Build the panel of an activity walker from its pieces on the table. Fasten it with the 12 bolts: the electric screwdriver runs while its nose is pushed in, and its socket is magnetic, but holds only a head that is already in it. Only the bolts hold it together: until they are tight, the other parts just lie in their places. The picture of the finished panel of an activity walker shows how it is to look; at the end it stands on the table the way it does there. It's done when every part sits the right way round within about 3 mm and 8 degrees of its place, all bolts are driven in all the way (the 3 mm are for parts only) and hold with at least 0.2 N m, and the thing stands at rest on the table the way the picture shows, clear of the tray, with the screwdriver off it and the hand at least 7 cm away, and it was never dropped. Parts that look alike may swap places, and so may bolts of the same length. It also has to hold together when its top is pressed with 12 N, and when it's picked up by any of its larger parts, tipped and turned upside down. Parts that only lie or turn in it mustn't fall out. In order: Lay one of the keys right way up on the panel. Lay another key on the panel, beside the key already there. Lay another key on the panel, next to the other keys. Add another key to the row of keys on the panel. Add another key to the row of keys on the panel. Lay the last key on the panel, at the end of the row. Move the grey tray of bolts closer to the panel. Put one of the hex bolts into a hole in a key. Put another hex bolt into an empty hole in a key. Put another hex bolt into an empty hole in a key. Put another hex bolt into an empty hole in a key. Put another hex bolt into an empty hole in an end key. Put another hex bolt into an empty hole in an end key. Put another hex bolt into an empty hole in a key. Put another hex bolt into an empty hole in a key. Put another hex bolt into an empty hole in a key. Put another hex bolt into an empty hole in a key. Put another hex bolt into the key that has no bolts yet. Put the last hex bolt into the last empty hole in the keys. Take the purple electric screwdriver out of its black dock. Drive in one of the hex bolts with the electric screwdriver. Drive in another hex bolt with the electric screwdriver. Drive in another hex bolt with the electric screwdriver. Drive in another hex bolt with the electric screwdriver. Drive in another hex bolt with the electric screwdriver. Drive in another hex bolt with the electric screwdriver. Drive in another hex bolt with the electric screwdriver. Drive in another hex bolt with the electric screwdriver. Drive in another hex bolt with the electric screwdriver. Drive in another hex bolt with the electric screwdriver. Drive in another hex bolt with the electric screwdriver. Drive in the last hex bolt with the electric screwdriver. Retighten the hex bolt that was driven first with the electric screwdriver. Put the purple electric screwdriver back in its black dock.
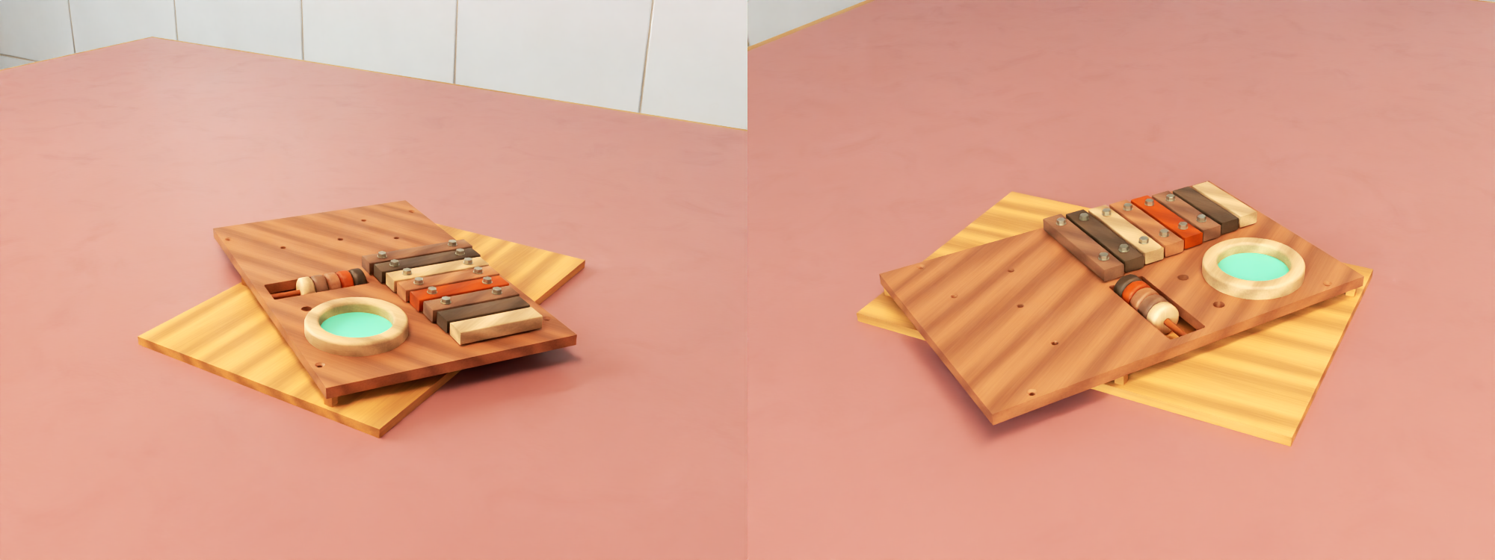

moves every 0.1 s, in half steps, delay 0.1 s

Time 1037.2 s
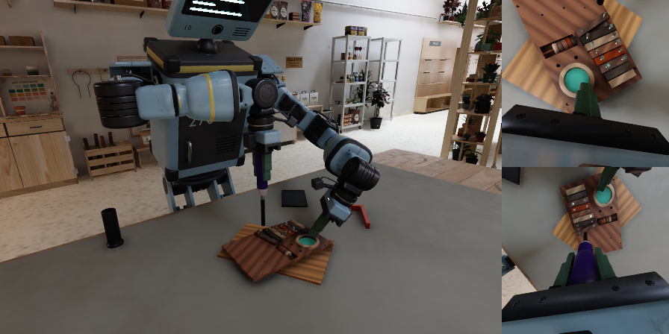C518 R505564426501600500548500413034e432510401 L539607424447584506512500599000e560548496

hold
hold
hold
hold
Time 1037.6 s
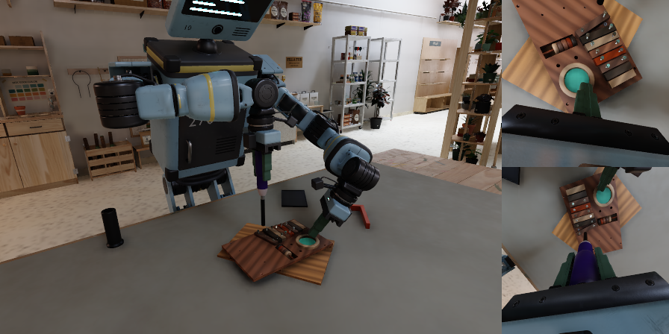C518 R505564426501600500548500413034e432510401 L539607424447584506512500599000e560548496

hold
hold
hold
hold
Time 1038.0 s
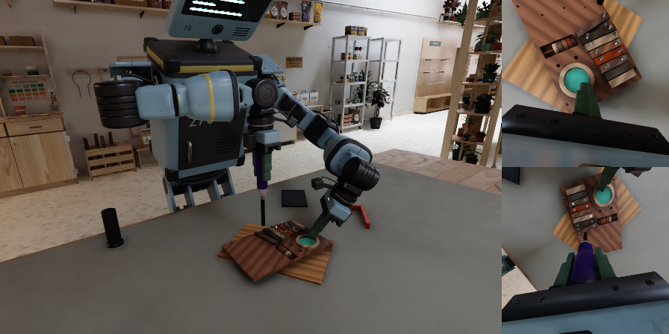C518 R505564426501600500548500413034e432510401 L539607424447584506512500599000e560548496

hold
hold
hold
hold
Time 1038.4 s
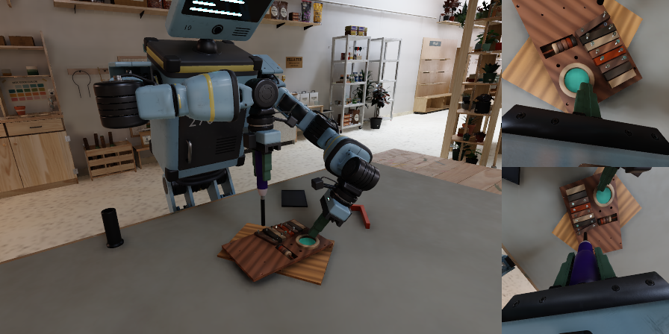C518 R505564426501600500548500413034e432510401 L539607424447584506512500599000e560548496

hold
hold
hold
hold
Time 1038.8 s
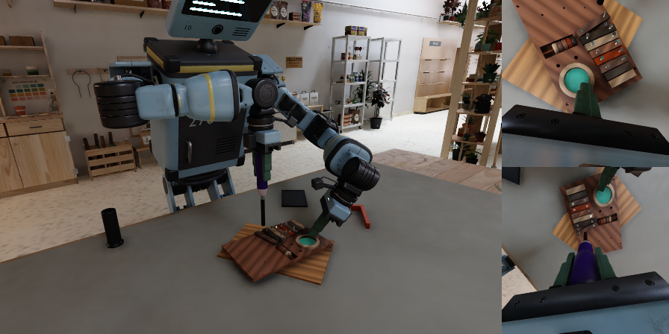C518 R505564426501600500548500413034e432510401 L539607424447584506512500599000e560548496

hold
hold
hold
hold
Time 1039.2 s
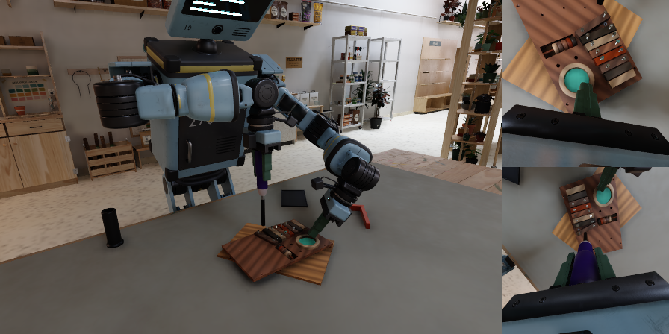C518 R505564426501600500548500413034e432510401 L539607424447584506512500599000e560548496

hold
hold
hold
hold
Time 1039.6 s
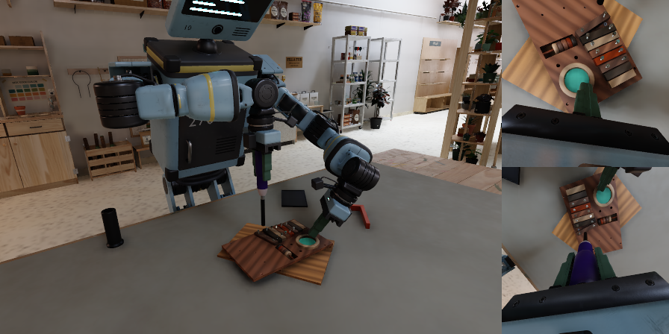C518 R505564426501600500548500413034e432510401 L539607424447584506512500599000e560548496

hold
hold
hold
hold
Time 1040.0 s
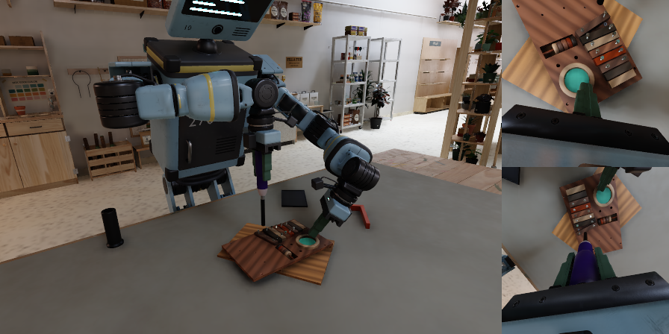C518 R505564426501600500548500413034e432510401 L539607424447584506512500599000e560548496

hold
R497500502
R493504508
R487508516
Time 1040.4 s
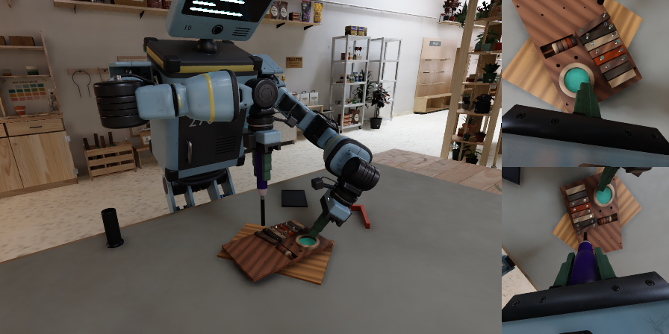C518 R505564426501600500549500413034e432510401 L539607424447584506512500599000e560548496

R480510523
R477514529e490500497
R478516527
R485520517
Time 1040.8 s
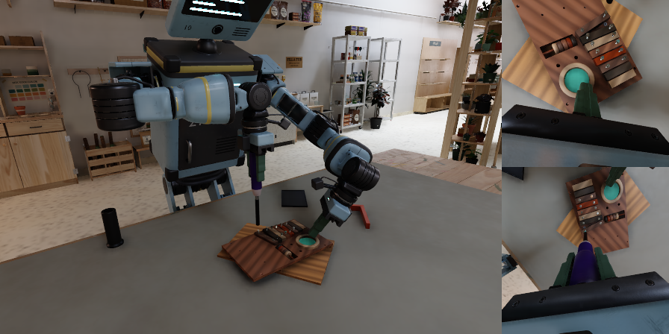C518 R501566431501600500548500413034e430511400 L539607424447584506512500599000e560548496

R492526509501500502500
R497524502
R500520500
R502516499
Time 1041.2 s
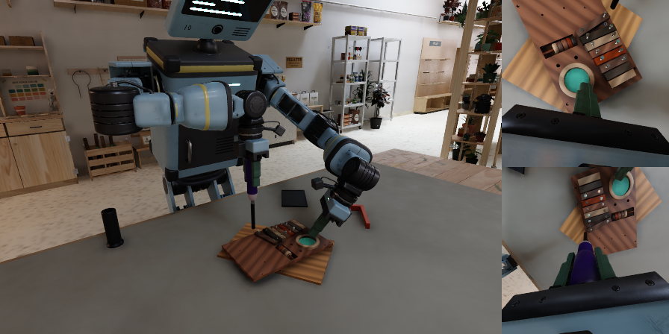C518 R498571434500600500549500413034e429513400 L539607424447584506512500599000e560548496

R502512499
R502506499
R502504499
hold
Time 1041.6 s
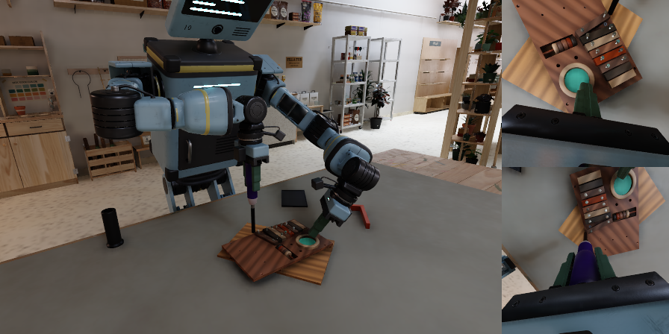C518 R498574434500600500548500413034e429515400 L539607424447584506512500599000e560548496

hold
hold
hold
hold
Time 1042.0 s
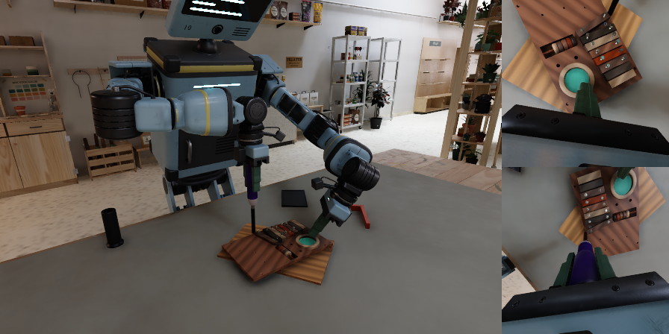C518 R498574434500600500548500413034e429515400 L539607424447584506512500599000e560548496

hold
hold
hold
hold
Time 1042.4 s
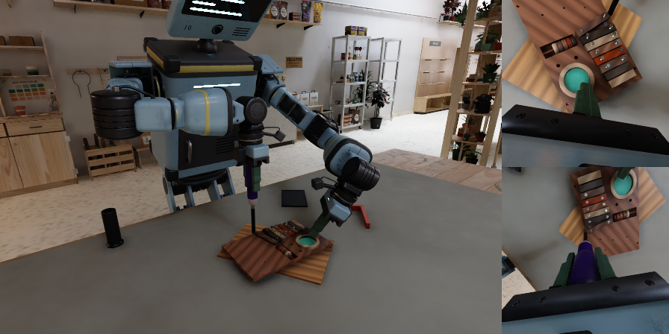C518 R498574434500600500549500413034e429515400 L539607424447584506512500599000e560548496

hold
hold
hold
hold
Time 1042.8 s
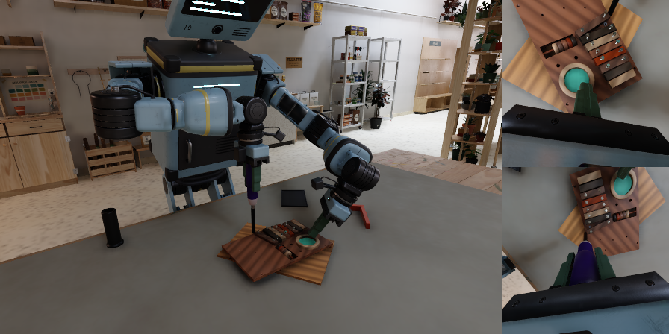C518 R498574434500600500549500413034e429515400 L539607424447584506512500599000e560548496

hold
hold
hold
hold
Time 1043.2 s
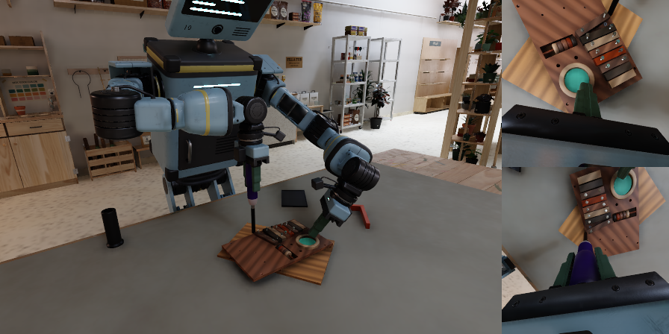C518 R498574434500600500549500413034e429515400 L539607424447584506512500599000e560548496

hold
hold
hold
hold
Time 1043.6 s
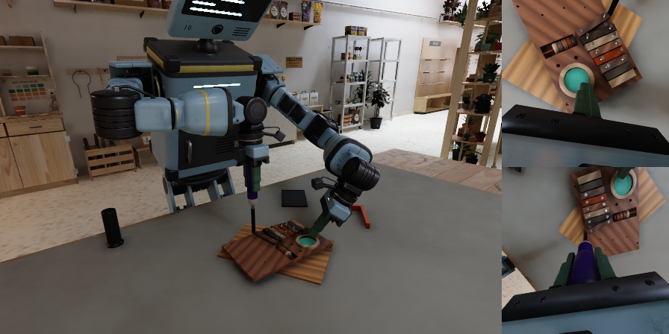C518 R498574434500600500549500413034e429515400 L539607424447584506512500599000e560548496

hold
hold
hold
hold
